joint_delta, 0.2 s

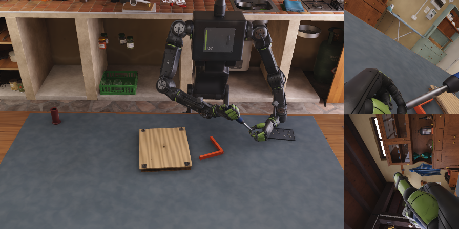R joints 29 16 -63 82 54 39 100, 498 67 287, 9 71 70, 99 -3 -10, 0, tips 65 95 80, 22 46 73, 5 45 74, -12 42 73, -29 45 71. L joints 3 27 -13 83 111 -40 -10, 474 146 80, 5 -96 -26, -100 -6 0, 0, tips 18 -39 106, 19 -52 108, 6 -43 70, -10 -41 62, -21 -40 56. Torso joints 469. Base. Camera 1916 -252 1201, -82 0 -57, -1 100 1

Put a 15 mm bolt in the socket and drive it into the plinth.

R499500501502501498498500t500500499i500500497m500500495r500500497l500500499 L484489510512497520485500t500498499i500501499m500500501r500500500l500500500 B500500500
